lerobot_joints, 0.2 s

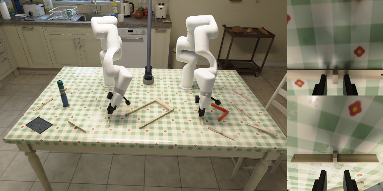R joints 31 12 -9 132 -37 44 -58, 495 -242 76, 14 -43 -89, 95 31 0, 24. L joints 27 8 -32 144 8 30 76, 456 368 49, 0 0 -100, 100 -5 0, 24. Camera 1507 12 891, -82 -3 -57, -4 100 1
{"right_j1.pos": 30.9, "right_j2.pos": 12.0, "right_j3.pos": -9.4, "right_j4.pos": 131.8, "right_j5.pos": -37.2, "right_j6.pos": 44.4, "right_j7.pos": -57.8, "right_grip.pos": 27, "left_j1.pos": 26.9, "left_j2.pos": 7.5, "left_j3.pos": -31.7, "left_j4.pos": 143.5, "left_j5.pos": 8.0, "left_j6.pos": 30.5, "left_j7.pos": 75.6, "left_grip.pos": 27}

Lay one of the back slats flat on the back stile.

{"right_j1.pos": 30.9, "right_j2.pos": 12.0, "right_j3.pos": -9.4, "right_j4.pos": 131.8, "right_j5.pos": -37.2, "right_j6.pos": 44.4, "right_j7.pos": -57.8, "right_grip.pos": 27, "left_j1.pos": 26.5, "left_j2.pos": 9.5, "left_j3.pos": -30.7, "left_j4.pos": 144.1, "left_j5.pos": 10.0, "left_j6.pos": 27.7, "left_j7.pos": 74.4, "left_grip.pos": 27}
